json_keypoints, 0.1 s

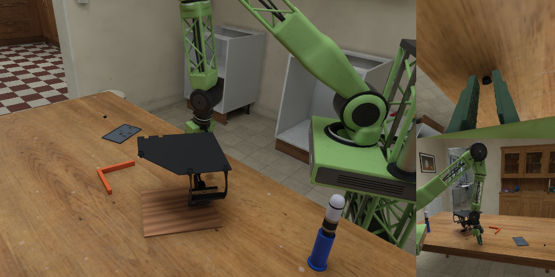R 601 39 12, 16 -10 -98, 56 83 0, 22. Base. Camera 311 1041 643, 21 -85 -48, -96 -26 5
{"arm": {"points": [582.0, 51.8, 130.1, 589.2, 21.8, 12.2, 612.9, 56.9, 12.3]}, "base": [0.0, 0.0, 0.000]}

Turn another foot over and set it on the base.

{"arm": {"points": [582.0, 51.8, 124.1, 589.2, 21.8, 6.2, 612.9, 56.9, 6.3]}}
